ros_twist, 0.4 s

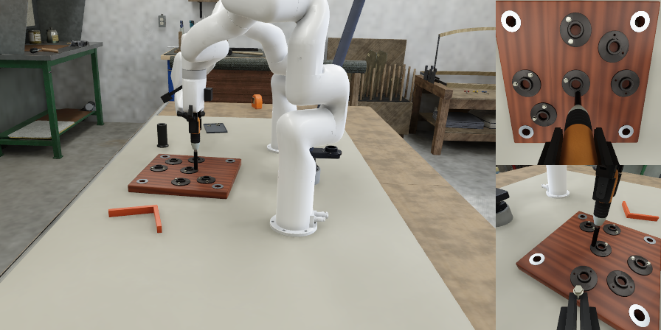R 401 -205 137, -30 80 -52, 92 39 7, 3. L 364 3 185, 0 0 -100, -10 -100 0, 31. Camera 164 1414 565, 2 -94 -34, -100 -3 2

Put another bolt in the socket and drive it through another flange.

right_twist: {linear: {x: 0.015, y: 0.093, z: 0.026}, angular: {x: 0.15, y: 0.24, z: -0.25}}
right_gripper: {position: 0.000}
left_twist: {linear: {x: 0.000, y: 0.000, z: -0.003}, angular: {x: 0.00, y: 0.00, z: 0.00}}
left_gripper: {position: 0.020}
